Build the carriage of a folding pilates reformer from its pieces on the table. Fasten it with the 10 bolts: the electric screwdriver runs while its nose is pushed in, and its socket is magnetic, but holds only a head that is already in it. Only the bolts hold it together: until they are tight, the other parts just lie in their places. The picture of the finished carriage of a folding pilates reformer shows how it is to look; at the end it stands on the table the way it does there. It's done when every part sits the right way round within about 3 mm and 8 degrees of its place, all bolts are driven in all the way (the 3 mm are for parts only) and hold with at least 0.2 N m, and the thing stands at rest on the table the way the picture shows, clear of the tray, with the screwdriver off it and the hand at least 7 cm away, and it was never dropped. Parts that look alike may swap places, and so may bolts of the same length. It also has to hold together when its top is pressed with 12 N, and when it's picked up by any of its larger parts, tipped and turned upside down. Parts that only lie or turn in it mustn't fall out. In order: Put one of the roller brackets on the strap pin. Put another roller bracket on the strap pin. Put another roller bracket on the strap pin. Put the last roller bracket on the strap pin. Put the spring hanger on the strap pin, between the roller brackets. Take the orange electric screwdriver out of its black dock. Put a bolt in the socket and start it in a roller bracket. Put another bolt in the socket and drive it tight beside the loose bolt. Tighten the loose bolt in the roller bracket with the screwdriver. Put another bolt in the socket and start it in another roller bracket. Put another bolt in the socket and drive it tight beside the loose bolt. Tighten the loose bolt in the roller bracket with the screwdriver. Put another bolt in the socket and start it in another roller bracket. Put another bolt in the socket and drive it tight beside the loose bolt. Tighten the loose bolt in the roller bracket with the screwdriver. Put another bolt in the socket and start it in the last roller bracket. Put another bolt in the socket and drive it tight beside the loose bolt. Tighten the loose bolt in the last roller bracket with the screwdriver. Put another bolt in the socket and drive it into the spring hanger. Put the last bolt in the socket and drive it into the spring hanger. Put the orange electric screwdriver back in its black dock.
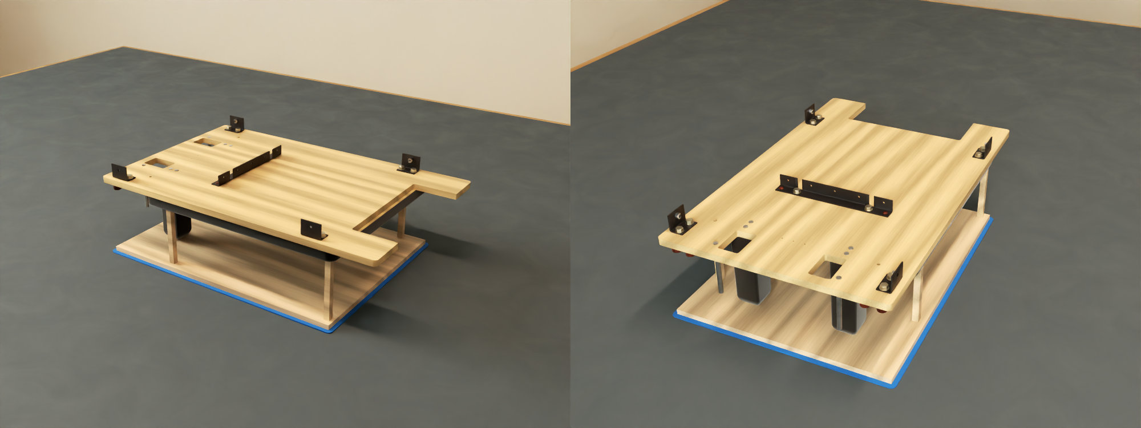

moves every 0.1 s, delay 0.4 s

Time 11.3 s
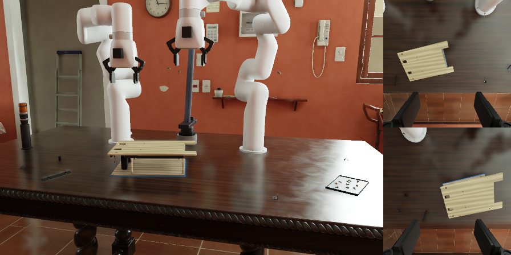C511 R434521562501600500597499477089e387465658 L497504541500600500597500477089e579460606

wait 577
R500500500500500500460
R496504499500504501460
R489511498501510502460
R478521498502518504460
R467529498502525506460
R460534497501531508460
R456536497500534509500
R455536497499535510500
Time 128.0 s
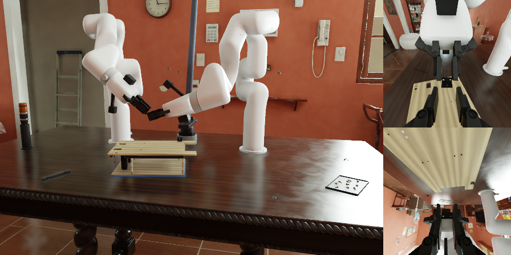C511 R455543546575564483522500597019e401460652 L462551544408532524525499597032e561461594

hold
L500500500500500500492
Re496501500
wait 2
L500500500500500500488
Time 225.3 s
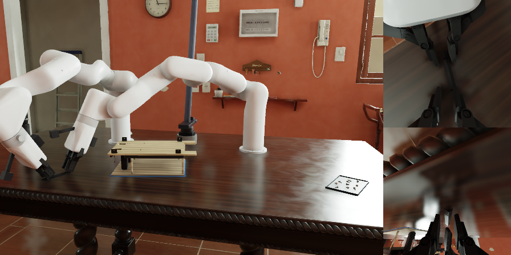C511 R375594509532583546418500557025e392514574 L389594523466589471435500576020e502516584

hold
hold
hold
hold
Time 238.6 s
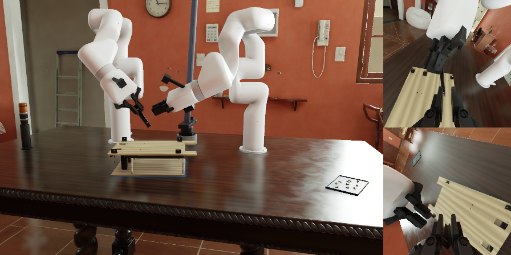C511 R452543537567573486429557459013e411459645 L467545544412543520504464593014e562460608

hold
hold
hold
hold
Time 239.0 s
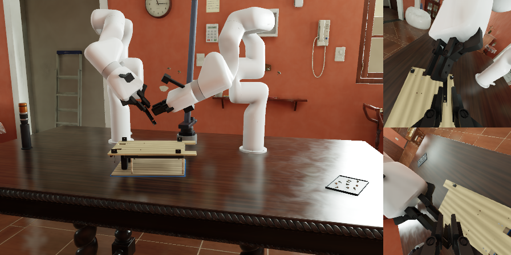C511 R456541538568571484431556455013e411459647 L467545544412543521504464593014e562460608

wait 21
L499501500
L496504502
L493507503
L491508503499500500500
L491507501
L492505502
L494503501
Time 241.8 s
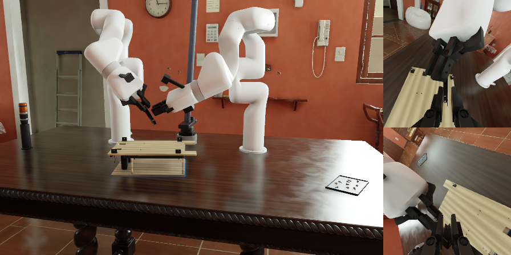C511 R456541538568571484431556455013e411459647 L466546544412543521505464593014e562460606

hold
hold
hold
hold
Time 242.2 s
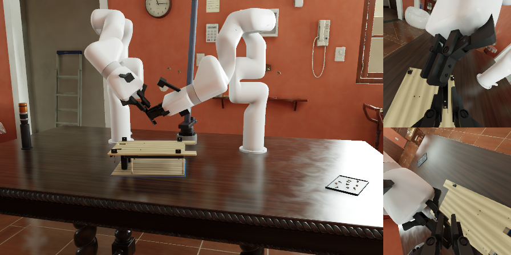C511 R456541538568571484431556455013e411459647 L462548545412543521505464593014e562460603

hold
hold
L499499501
hold
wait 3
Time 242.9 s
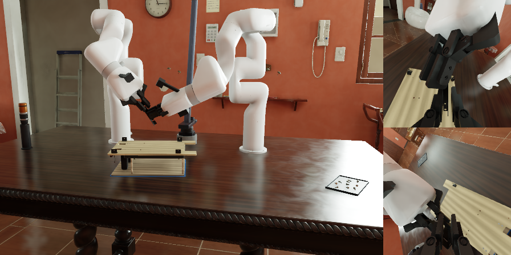C511 R456541538568571484431556455013e411459647 L462548545412543520504464593014e562460603

hold
L500500500500500500493
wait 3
L500500500500500500495
hold
hold
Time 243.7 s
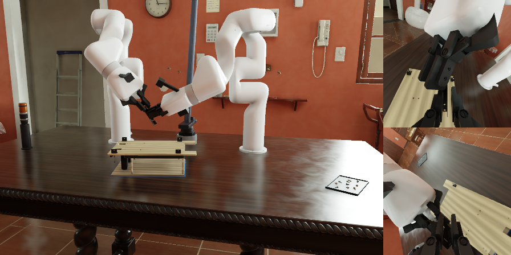C511 R456541538568571484431556455013e411459647 L461548545412543520504464593007e562460603

hold
hold
hold
hold
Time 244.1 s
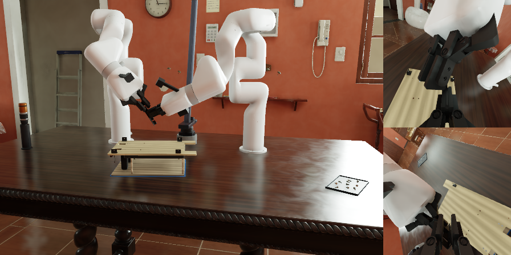C511 R456541538568571484431556455013e411459647 L461548545412543520504465593000e562460603

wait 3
R500500500500500500514
R500500500500500500505
hold
hold
R500500500500500500508
hold
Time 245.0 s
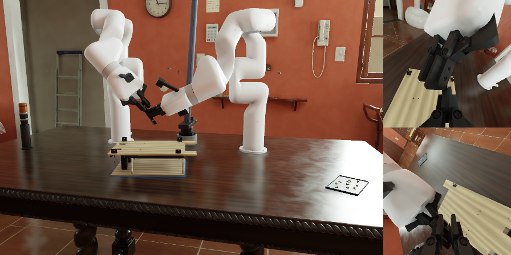C511 R456541538568571484431556455015e411459647 L461548545412543520504464593000e562460603

hold
hold
hold
R498498501
R495496502
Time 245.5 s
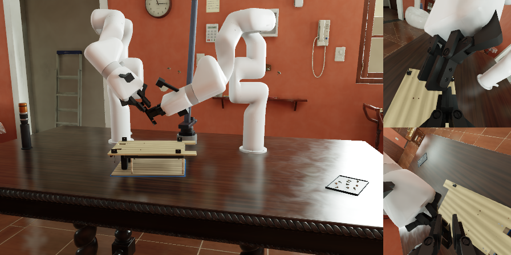C511 R456541538568571484431556455024e411459647 L461548545412543520504464593000e562460603

R489491502
R486487503
R484484503
R485485504
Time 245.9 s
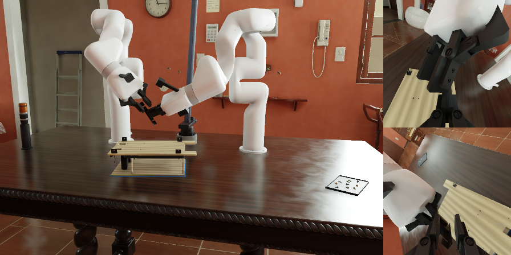C511 R455541538568571484431556454027e411459647 L461548545412543520504464593000e562460603

R489489502
hold
hold
hold
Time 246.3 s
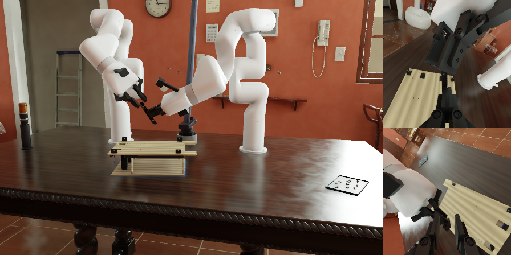C511 R449535540568571483431556455027e411460652 L461548545412543520504464593000e562460603

hold
hold
R499499501 L500499500
R494495502 L504497499
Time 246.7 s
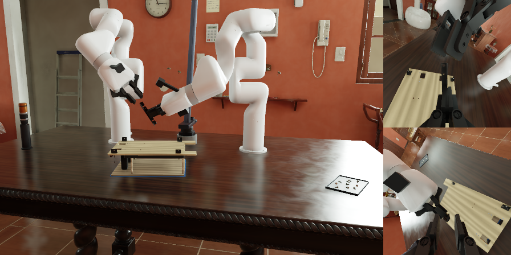C511 R448533540568571484431556455027e411460652 L461548545412543520504464593000e562460603

R486491504501501500536 L508495498498501499500
R479492507503504501500 L507498497493503497500
R474497511506506502500 L500502499488506495500
R465501515509508504500 L496507499482510491500
R456503519511510505500 L495509499477513489500
R451503522512512505500 L496509498475516487500
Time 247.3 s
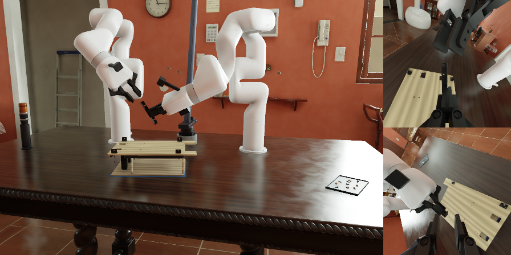C511 R444531541568572483430556456027e411460655 L463547545413544520505467594000e562460606

R447504523513514506500 L496510499474518486500
R448502523513514506500 L496510498475519486500
R448503525513514507500 L496512500476522485500
R447504525512514507500 L495510498477523485500
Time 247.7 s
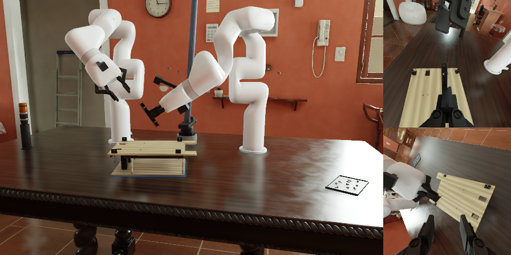C511 R429531549562577485422557473055e412461661 L462550544422560519518492598000e561460606

R446504524511515507500 L495510498479524485500
R446504525511515507500 L495510498481525484500
R447503527511515507500 L496510498483527484500
R447504529511516507500 L496509498485528483500
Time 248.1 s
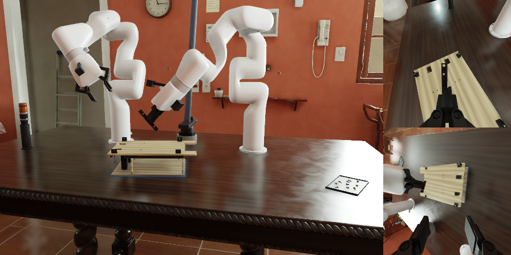C511 R407533559552584487415553500063e415463665 L461555543441579514547520586000e560460601

R448503528510517507500 L497509498487528483500
R448502525509516507500 L498509498489527483500
R449501523508516507500 L498509498491526484500
R448501523508517508500 L497510498493523485500
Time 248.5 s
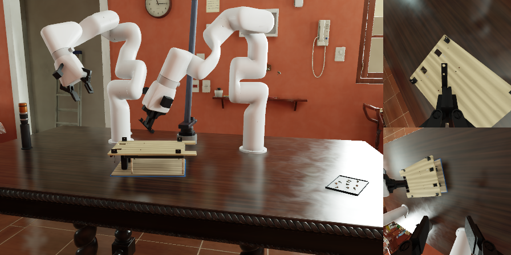C511 R386534571542590489414544526063e418463665 L459559543464593509579525556000e560462590

R449501523508517508500 L497512499495519488500
R447502525508517507500 L498518500497514491500
R446502526506517508500 L498522500498508495500
R446502526506517508500 L500520500
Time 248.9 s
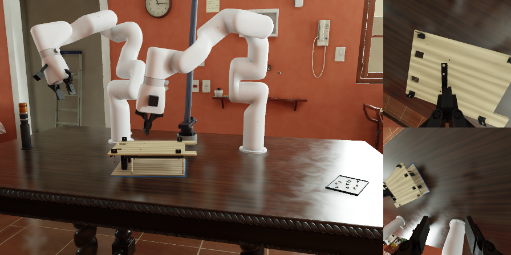C511 R365535582532594492420532551063e418462663 L457562542488599503598511518000e555466578

R445503525506517508500 L500513499
R447503523505517508500 L501506499
R449503523504517509500
R455502522503516508500
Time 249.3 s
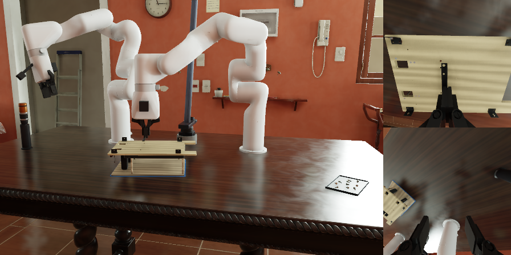C511 R343535593520598495433518572063e416461657 L456570542500600500600500501000e550470572

R459503521503515507500
R466503517502512506500
R472503514501509505500
R481501510501506504500
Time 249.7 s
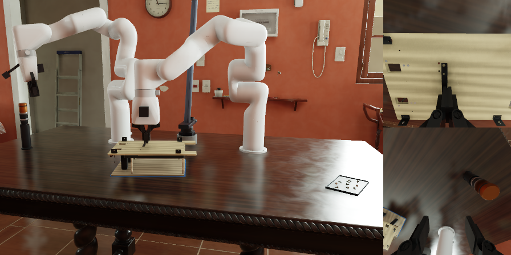C511 R322536603509600498452506587063e411460651 L457573541500600500600500501000e550471572

R489500506501504503500
R495498501
hold
R500500500
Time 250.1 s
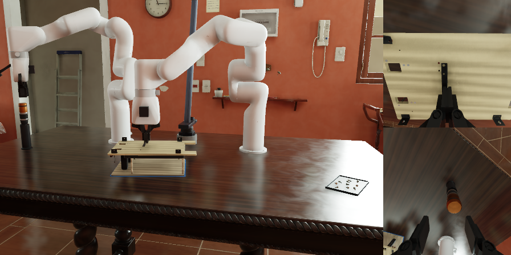C511 R309538611502600500467501594063e407460647 L457573541500600500600500501000e550471572

hold
hold
hold
hold
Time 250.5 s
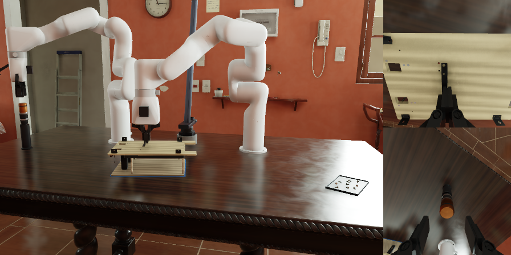C511 R307537612500600500469499595063e406460647 L457573541500600500600500501000e550471572

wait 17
L497501500
L493503499
L493505499
L496506499
L498504500
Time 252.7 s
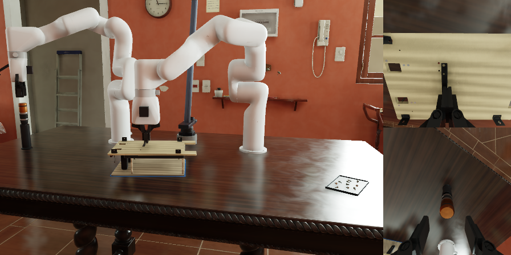C511 R307537612500600501469499595063e406460647 L456573541500600500600500501000e550471572

L500502501500501500500
L500500500
L500500500
hold
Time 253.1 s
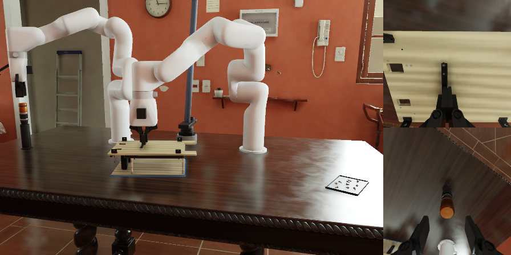C511 R307537612500600501469499595063e406460647 L455575541500600500600500501000e548473570

hold
hold
L500501500
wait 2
L500501500
hold
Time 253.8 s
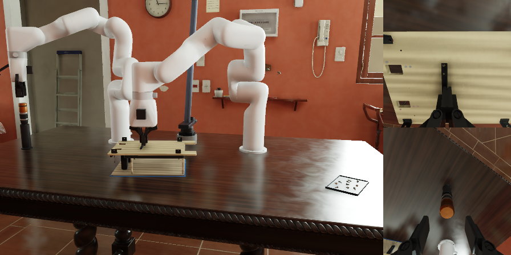C511 R307537612500600501469499595063e406460647 L454575541500600500600500500000e548473570

hold
L500501501
hold
L500501500
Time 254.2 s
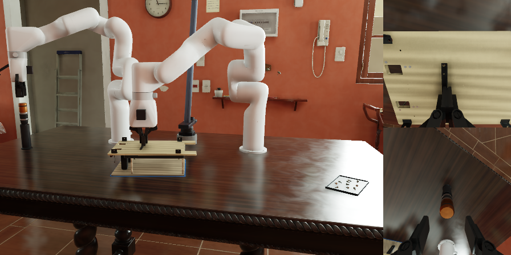C511 R307538612500600501469499595063e406460647 L454576541500600500600500500000e548473569

hold
L500501500
L500501500
hold
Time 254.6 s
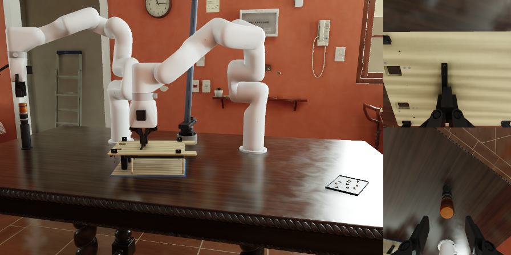C511 R307537612500600501469499595063e406460647 L454576541500600500600500500000e548473569

L500501500
hold
hold
L501501500
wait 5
L500501500
L500502502
hold
hold
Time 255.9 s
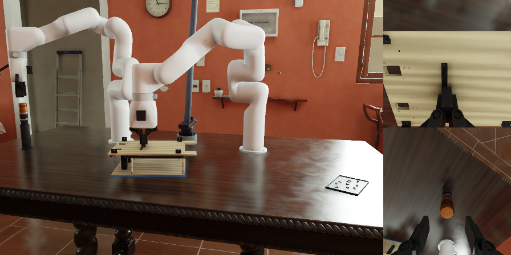C511 R307537612500600501469499595063e406460647 L454576541500600500600500500000e548473569

L501501501
L501501499
L501502498
L500502498
hold
L500501499
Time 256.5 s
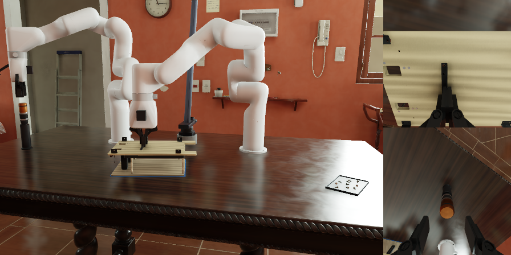C511 R307537612500600501469499595063e406460647 L454576541499600500600501500000e548473569

L500501500
hold
hold
hold
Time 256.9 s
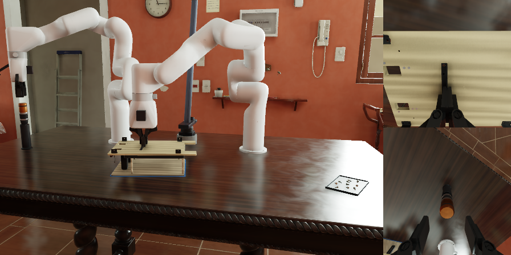C511 R307537612500600501469499595063e406460647 L454576541500600500600500500000e547473569

hold
hold
hold
L501502500
hold
hold
hold
L500502500
hold
L500503500
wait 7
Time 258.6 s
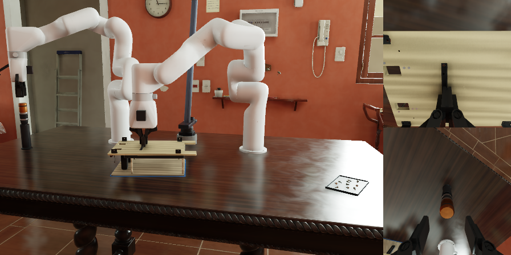C511 R307537612500600500469499595063e406460647 L454576541500600500600500500000e548473569

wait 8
L500503500500500500508
hold
L500503500500500500514
L500501500500500500507
hold
hold
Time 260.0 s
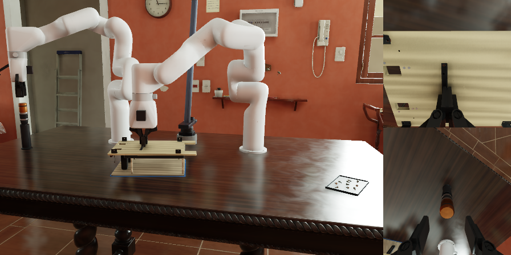C511 R307537612500600501469499595063e406460647 L454576541500600500600500500001e547473569

hold
hold
L500499500
L501495500
